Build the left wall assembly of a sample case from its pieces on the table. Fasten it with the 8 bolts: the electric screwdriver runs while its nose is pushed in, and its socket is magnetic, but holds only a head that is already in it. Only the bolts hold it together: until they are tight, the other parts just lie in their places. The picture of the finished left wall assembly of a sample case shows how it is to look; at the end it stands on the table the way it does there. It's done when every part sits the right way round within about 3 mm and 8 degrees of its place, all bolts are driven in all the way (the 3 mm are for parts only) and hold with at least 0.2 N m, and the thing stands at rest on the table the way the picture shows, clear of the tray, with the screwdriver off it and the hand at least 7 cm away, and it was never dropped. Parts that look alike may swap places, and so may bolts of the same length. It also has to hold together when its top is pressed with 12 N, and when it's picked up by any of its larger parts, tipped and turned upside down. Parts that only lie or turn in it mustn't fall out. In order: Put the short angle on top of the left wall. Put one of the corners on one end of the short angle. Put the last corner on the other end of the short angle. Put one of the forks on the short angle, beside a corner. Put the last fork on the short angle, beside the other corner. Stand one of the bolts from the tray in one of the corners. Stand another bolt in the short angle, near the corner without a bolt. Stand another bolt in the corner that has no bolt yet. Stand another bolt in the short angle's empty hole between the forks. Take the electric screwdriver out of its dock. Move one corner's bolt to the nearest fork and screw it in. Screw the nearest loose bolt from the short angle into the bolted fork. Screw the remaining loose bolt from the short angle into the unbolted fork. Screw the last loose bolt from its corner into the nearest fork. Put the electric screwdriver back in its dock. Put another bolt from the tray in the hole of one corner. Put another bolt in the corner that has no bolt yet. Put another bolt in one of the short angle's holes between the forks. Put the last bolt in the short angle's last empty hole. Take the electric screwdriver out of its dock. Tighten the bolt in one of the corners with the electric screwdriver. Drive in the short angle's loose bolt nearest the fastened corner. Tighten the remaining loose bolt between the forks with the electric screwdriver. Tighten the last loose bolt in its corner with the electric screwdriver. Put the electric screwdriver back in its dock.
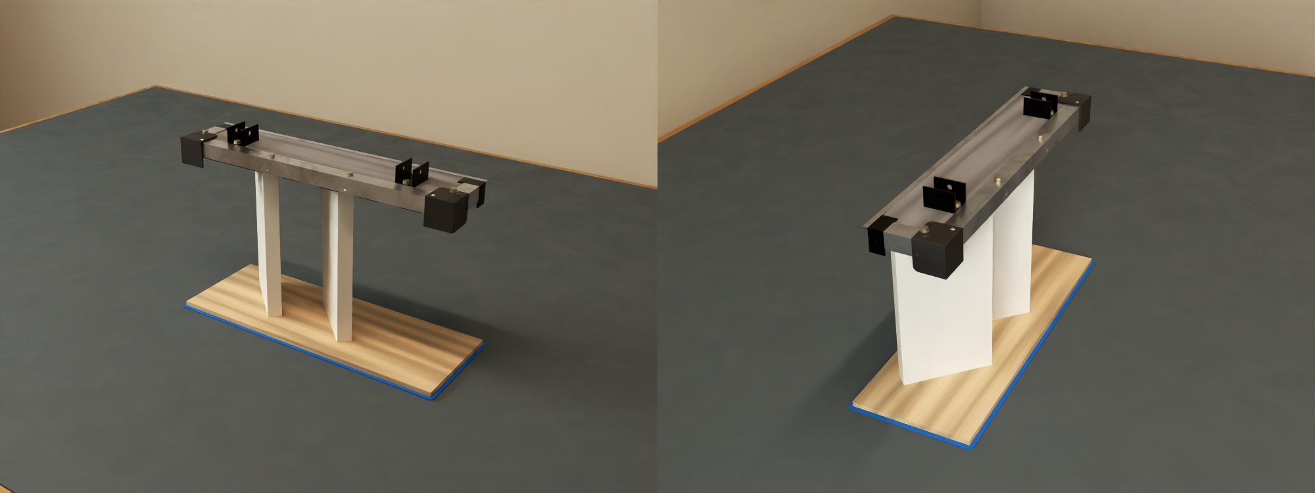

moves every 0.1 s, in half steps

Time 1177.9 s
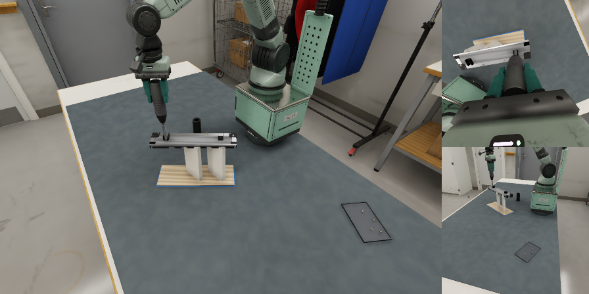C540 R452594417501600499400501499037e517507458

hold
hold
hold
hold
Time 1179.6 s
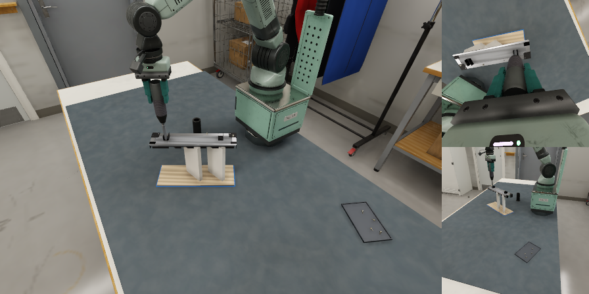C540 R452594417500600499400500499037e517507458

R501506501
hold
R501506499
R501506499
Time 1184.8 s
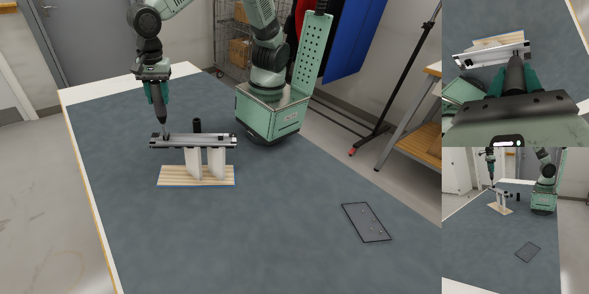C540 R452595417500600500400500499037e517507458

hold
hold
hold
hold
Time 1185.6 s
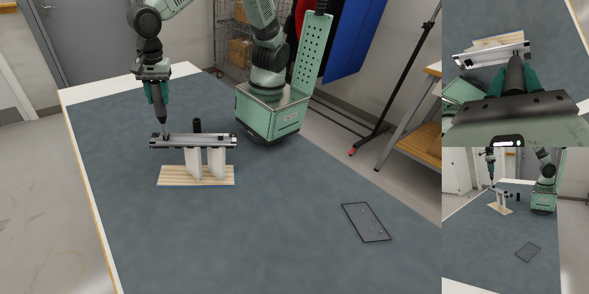C540 R452595417500600500400500499037e517507458

R500510503
hold
hold
hold
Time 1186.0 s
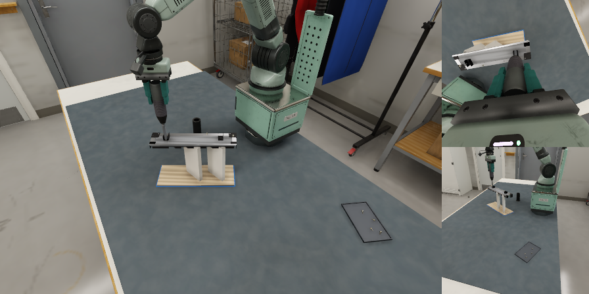C540 R452595417500600499400500499037e517507458

hold
hold
hold
hold
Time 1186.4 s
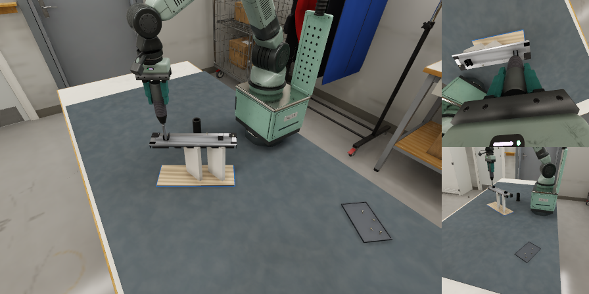C540 R452595417500600499400500499037e517507458

hold
hold
hold
hold
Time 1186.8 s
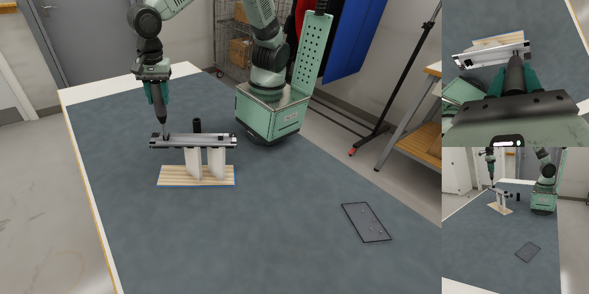C540 R452595417500600500400500499037e517507458

hold
hold
hold
hold
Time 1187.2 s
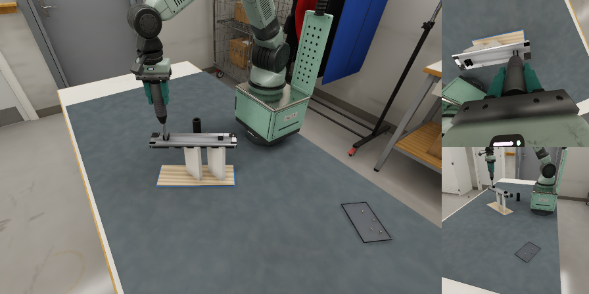C540 R452595417500600499400500499037e517507458

hold
R501510501
hold
hold
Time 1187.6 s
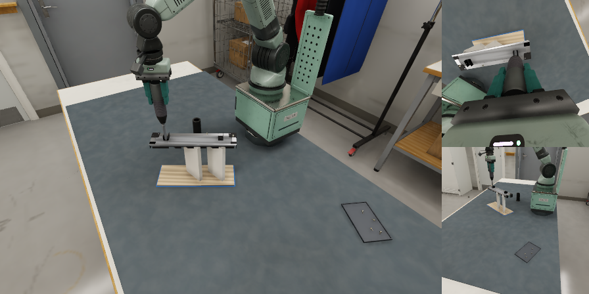C540 R452595417500600499400500499037e517507458

hold
hold
hold
hold
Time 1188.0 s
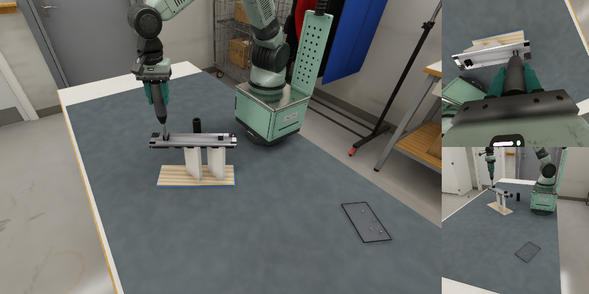C540 R452595417500600499400500499037e517507458

hold
hold
hold
hold
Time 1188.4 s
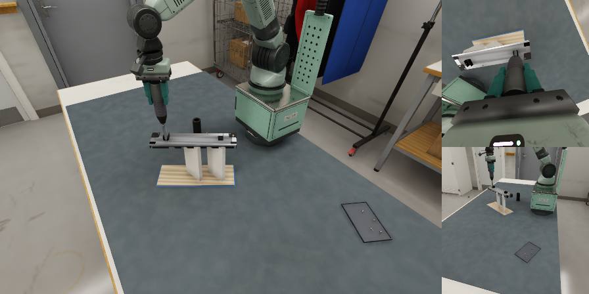C540 R452595417500600499400500499036e517507458

hold
hold
hold
hold
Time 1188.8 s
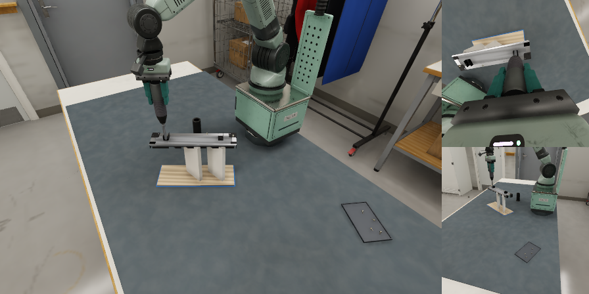C540 R452595417500600499400500499037e517507458

hold
R499506501
R500498503
R500492503
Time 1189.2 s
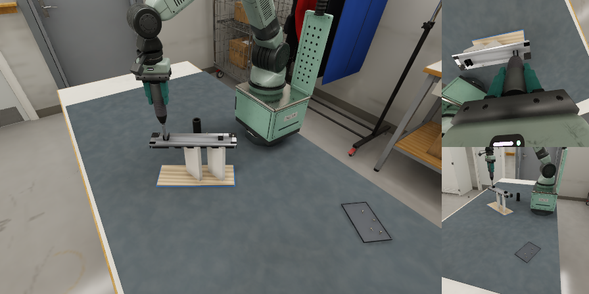C540 R452595417500600500400500499037e517507458

R500480503
R499476501
R500474500
R500482497
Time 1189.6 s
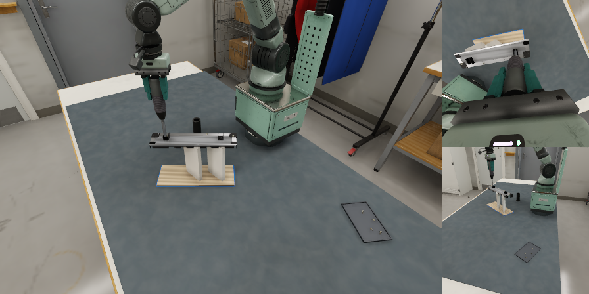C540 R452591417500600500400500499037e518506459

R501488499
R500492500
hold
hold
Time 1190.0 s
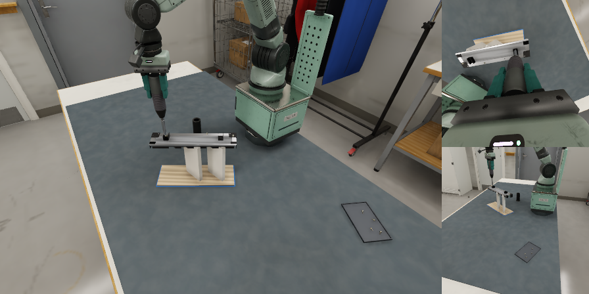C540 R452590417500600500400500499037e518506459

hold
hold
hold
hold
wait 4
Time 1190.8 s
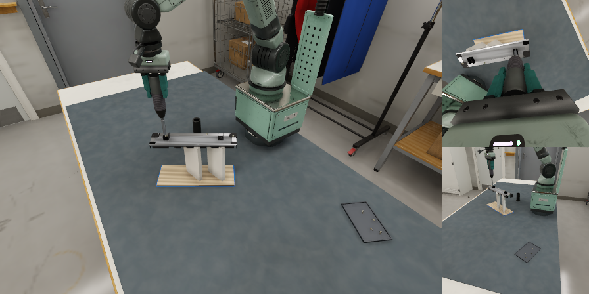C540 R452590417500600500400500499037e518506459

hold
hold
hold
hold
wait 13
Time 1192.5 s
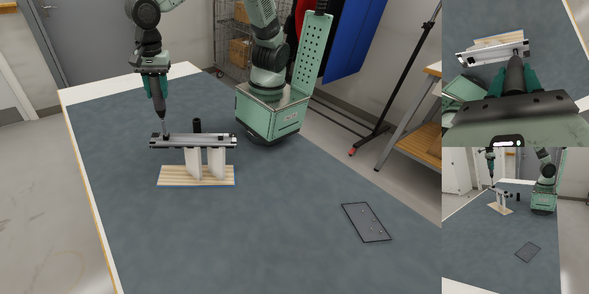C540 R452590417500600500400500499037e518506459

hold
hold
hold
hold
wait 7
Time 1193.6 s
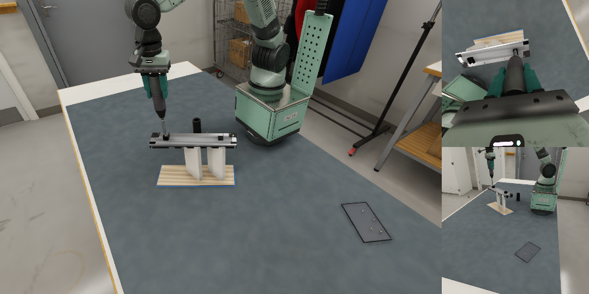C540 R452590417500600500400500499037e518506459

hold
hold
hold
hold
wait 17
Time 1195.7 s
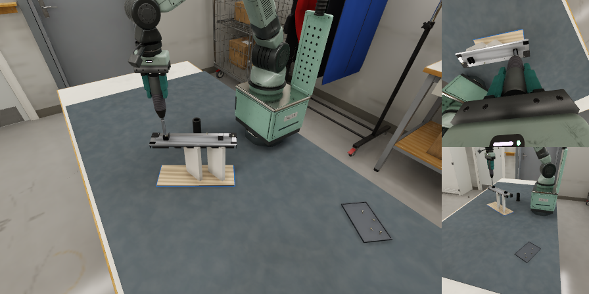C540 R452590417500600500400500499037e518506459

hold
hold
hold
hold
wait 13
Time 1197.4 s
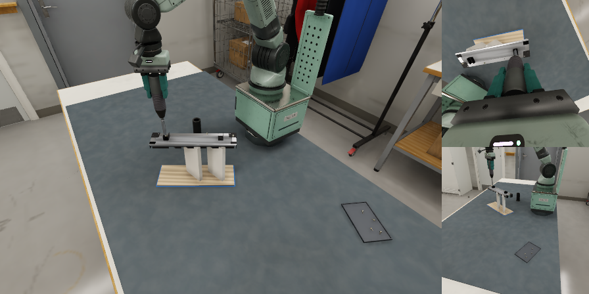C540 R452590417500600500400500499037e518506459

hold
hold
hold
hold
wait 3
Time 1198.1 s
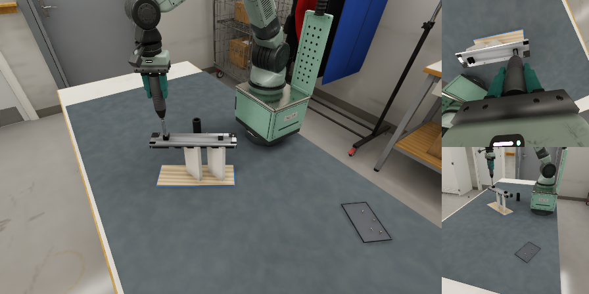C540 R452590417500600500400500499037e518506459

hold
hold
hold
hold
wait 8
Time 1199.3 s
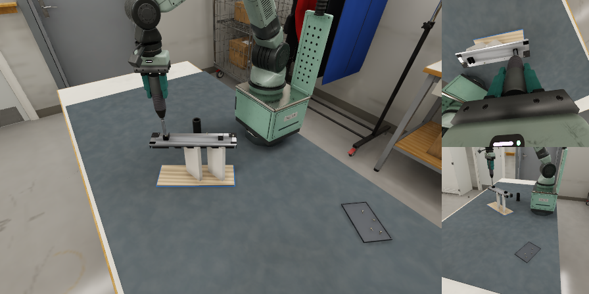C540 R452590417500600500400500499037e518506459

hold
hold
hold
hold
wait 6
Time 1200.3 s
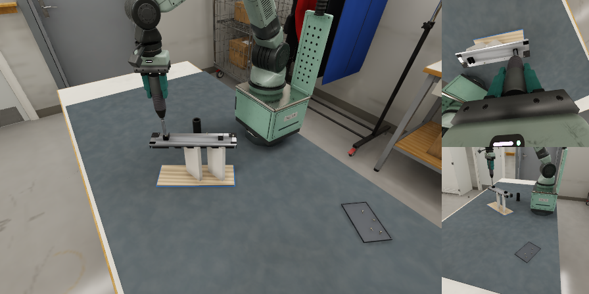C540 R452590417500600500400500499037e518506459

hold
hold
hold
hold
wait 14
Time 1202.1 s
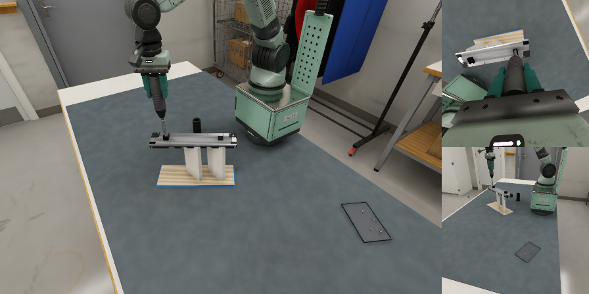C540 R452590417500600500400500499037e518506459

hold
hold
hold
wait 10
R500500500
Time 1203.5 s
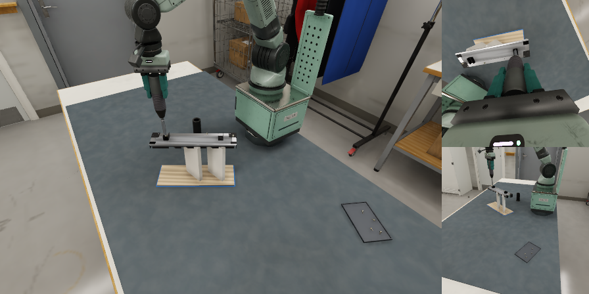C540 R452590417500600500400500499037e518506459

R501504499
R501508499
R500508497
R501508499
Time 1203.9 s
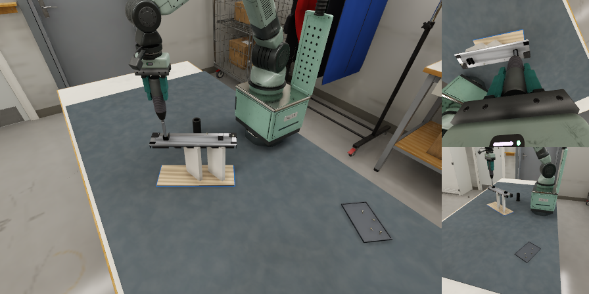C540 R452592417500600500400500499037e518506459

R500506500
R500506500
R499506499
R500506500
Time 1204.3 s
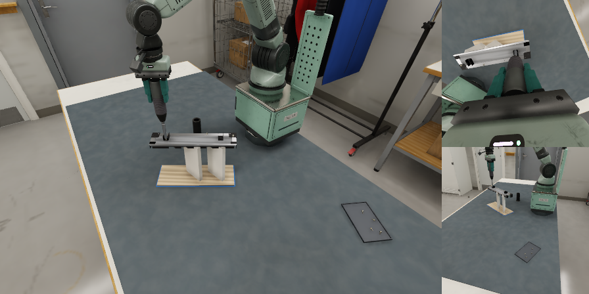C540 R452593417500600500400500499037e517507458

R500504500
R499508501
R499506501
R499506501
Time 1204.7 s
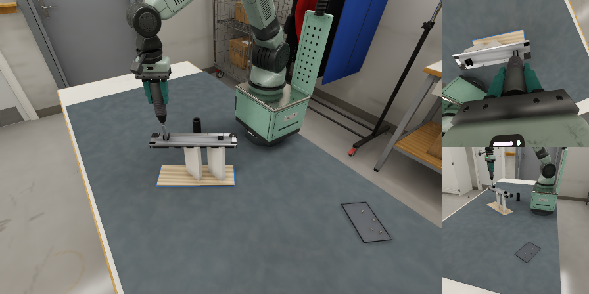C540 R452594417500600500400500499037e517507458

R500508500
R500508500
R500508500
R500508500
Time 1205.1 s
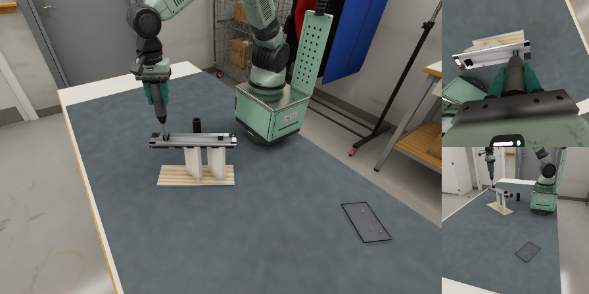C540 R452595417500600500400500499036e517507458

R500508500
R500508500
hold
R500508500
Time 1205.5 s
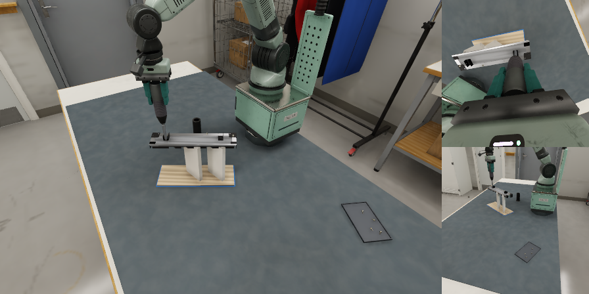C540 R452595417500600500400500499036e517507457

hold
hold
R501510499
R503510500
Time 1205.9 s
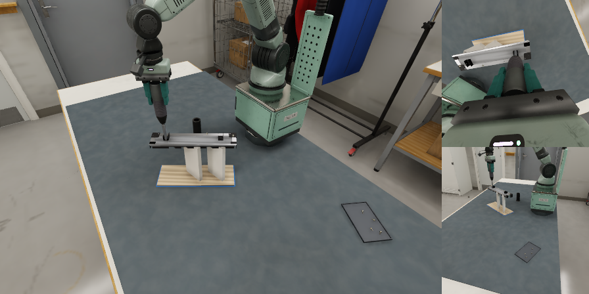C540 R452595417500600500400500499036e517507457

hold
R501514501
R503512500
R499498501
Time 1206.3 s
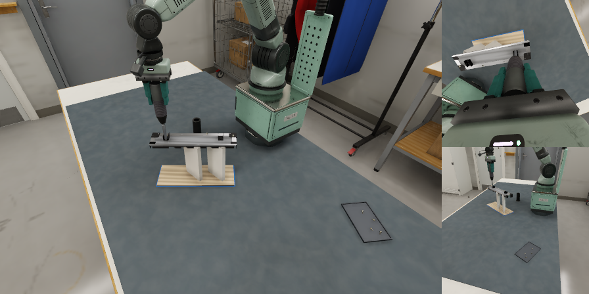C540 R452595417500600500400500499037e517507458

hold
hold
R500504500500500500500
hold
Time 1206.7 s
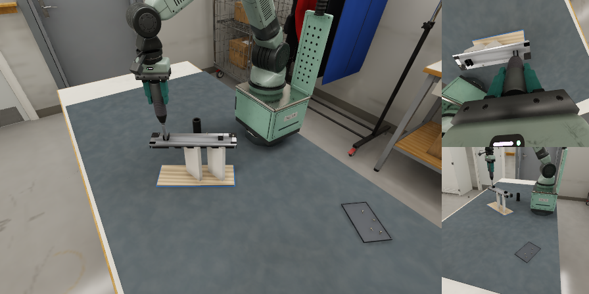C540 R452595417500600500400500499037e517507458

hold
hold
hold
hold
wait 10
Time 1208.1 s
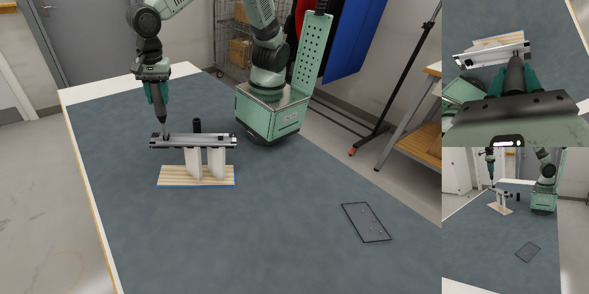C540 R452595417500600500400500499037e517507458

hold
hold
hold
hold
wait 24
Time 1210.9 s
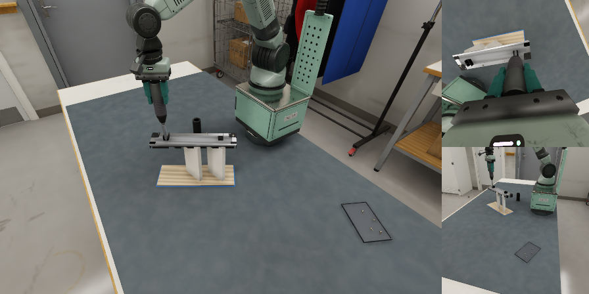C540 R452595417500600500400500499037e517507458

hold
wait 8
R501504501
hold
R501506501501500501500
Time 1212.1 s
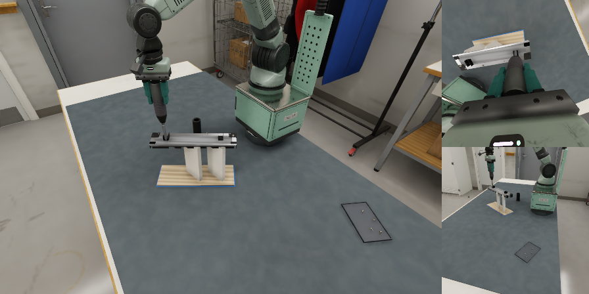C540 R452595417500600500400500499037e517507458

R500508503
hold
R501508504
R503506503
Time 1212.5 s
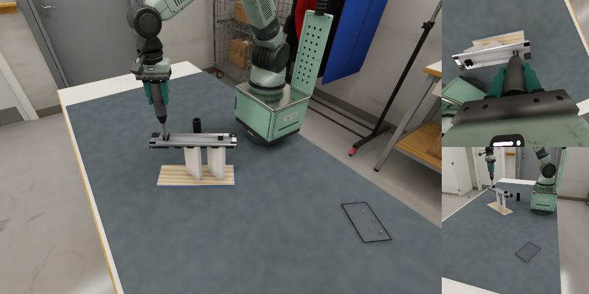C540 R452595417500600500400500499037e517507458

hold
R503506503
R503506500
hold
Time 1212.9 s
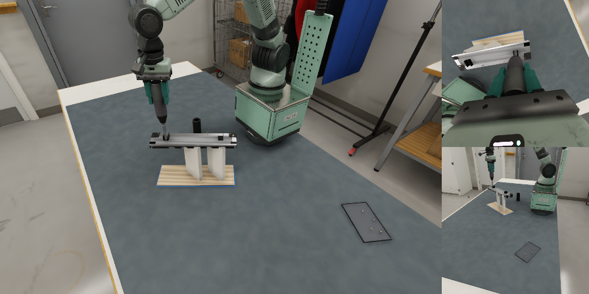C540 R452595417499600499400499499036e517506458

R503506497
hold
R500506497
R499506499
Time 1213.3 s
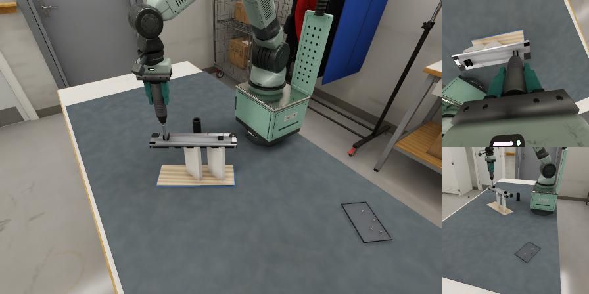C540 R452595416499600500400499499037e517507458

hold
R499506501
hold
R497506503
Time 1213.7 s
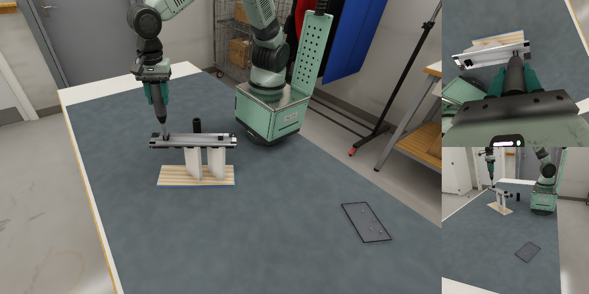C540 R452595417500600500400500499036e517507457

R500504503
R501506504
R503506503
R503508500
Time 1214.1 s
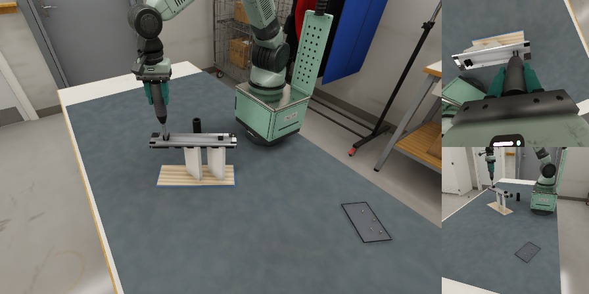C540 R452595417500600499400500499037e517507458

hold
hold
hold
hold
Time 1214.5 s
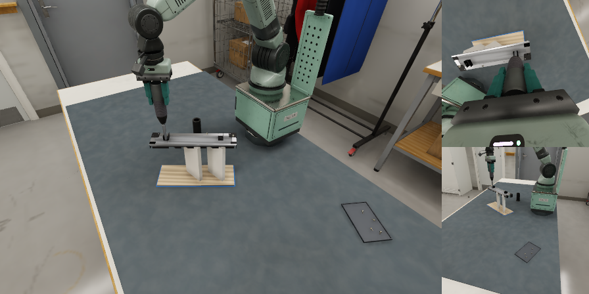C540 R452595417499600499400499499037e517507458

R500508503
hold
hold
hold
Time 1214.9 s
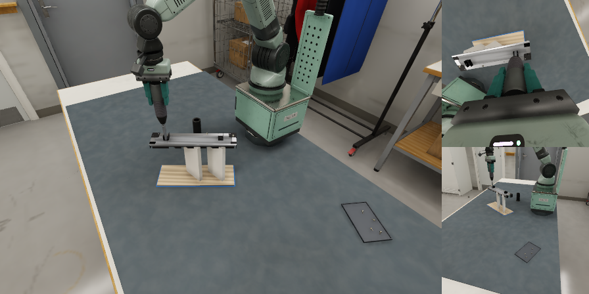C540 R452596417500600499400500499037e517507458

R501508501
hold
hold
R501508501
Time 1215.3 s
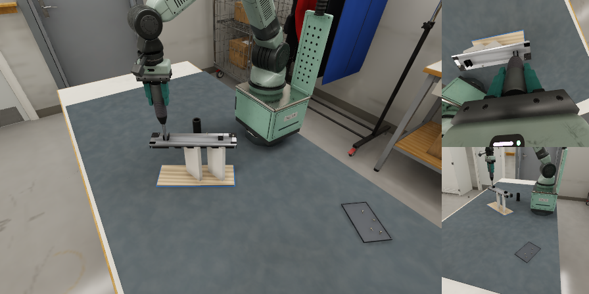C540 R452596417500600500400500499037e517507457

hold
hold
hold
hold
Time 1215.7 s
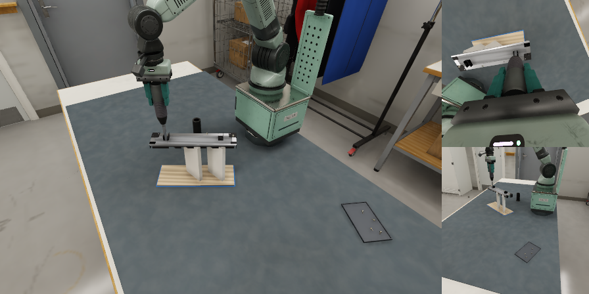C540 R452596417500600499400500499037e517507458

hold
hold
hold
hold
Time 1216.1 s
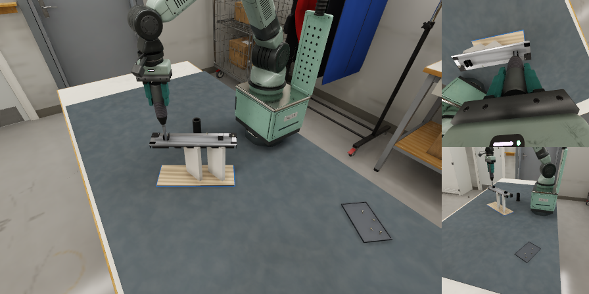C540 R452596417500600500400500499037e517507458

hold
hold
hold
hold
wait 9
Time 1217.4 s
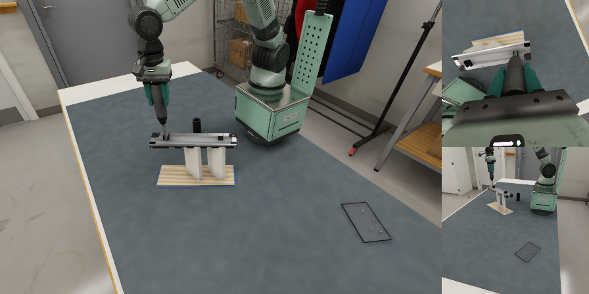C540 R452596417500600500400500499037e517507458

hold
hold
hold
hold
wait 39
